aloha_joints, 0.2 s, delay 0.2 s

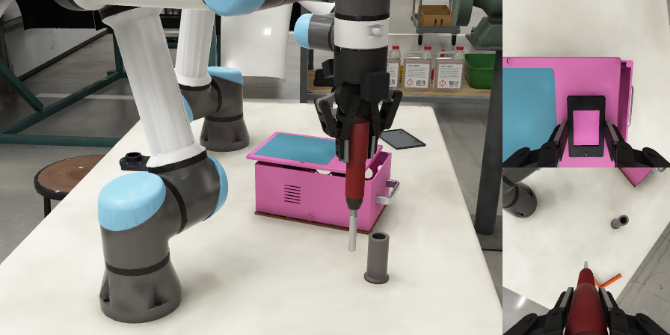R joints -29 -18 106 88 90 31, 439 -481 343, 0 0 -100, 87 49 0, 37. L joints 35 14 102 116 90 109, 442 -8 165, 0 0 -100, 96 -27 0, 48. Camera 427 -1422 690, -14 91 -38, 99 15 -2
[0.606, 0.248, 1.772, 2.020, 1.570, 1.907, 0.56, -0.510, -0.314, 1.845, 1.529, 1.574, 0.544, 0.43]

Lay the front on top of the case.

[0.602, 0.276, 1.760, 2.038, 1.568, 1.904, 0.40, -0.514, -0.313, 1.841, 1.524, 1.570, 0.541, 0.32]
